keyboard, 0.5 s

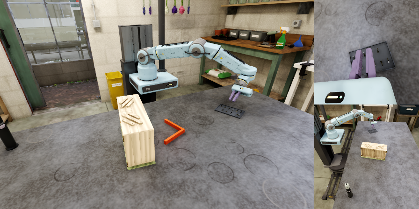R 416 437 853, -59 60 -54, -68 -1 73, 10. Base. Camera 521, -1 48 88, 100 2 0

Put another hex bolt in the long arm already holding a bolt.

> d28 f29 w9 k2 q3 j2
